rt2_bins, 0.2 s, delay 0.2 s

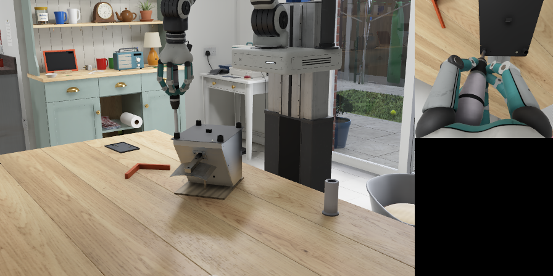R 581 171 341, -2 -10 -100, 32 94 -10, 18, tips 0 -31 149, 15 -3 146, 5 7 140, -6 10 142, -18 3 145. Base. Camera 1339 1481 571, -54 -81 -24, -83 56 -2

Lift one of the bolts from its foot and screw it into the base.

0 128 128 128 128 128 128 250 128 128 128 128 127 128 127 128 128 128 130 130 128 128 128 128 128 128
